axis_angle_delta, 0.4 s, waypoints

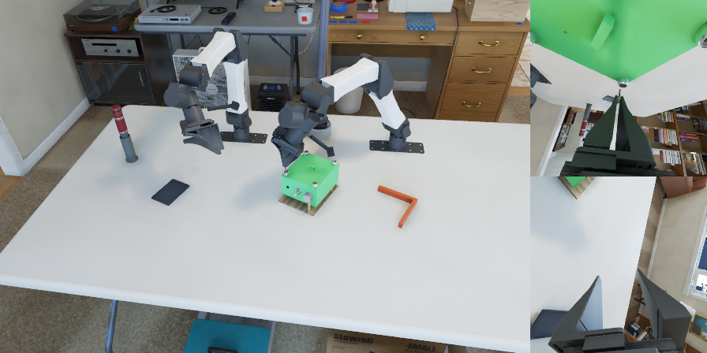R 424 -271 210, 61 40 -68, 57 38 73, 60. L 389 -72 142, 3 -59 -81, 100 3 1, 6. Camera 1448 96 979, -75 -17 -64, -18 98 -5

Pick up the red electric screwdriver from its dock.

right position: -0.6 -8.9 -0.9; rotation: -0.79 -0.48 -0.39 14.8
left position: 0.1 -0.1 -0.4; rotation: 0.69 0.72 -0.01 0.5; gripper: 0.4
